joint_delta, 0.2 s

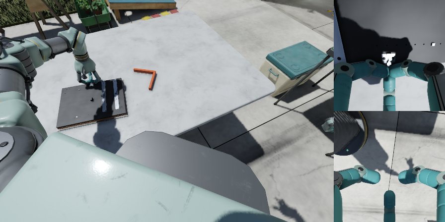R joints 100 69 -85 122 -123 125 -100, 386 -342 1029, 0 0 -100, 36 -93 0, 30, tips 0 -23 133, 20 12 133, -20 12 132. L joints 71 61 -93 57 -120 90 126, 462 597 782, -13 10 -99, -90 41 16, 0, tips 0 7 132, 7 -5 132, -7 -4 131. Torso joints 358. Base. Head 20 59. Camera 89 24 1377, 49 18 -85, 34 -94 0

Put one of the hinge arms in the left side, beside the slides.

R500500500500500500500499t500500500i500500500m500500500 L500500500499500500500504t500503500i502499500m498499500 B500500500 E499500
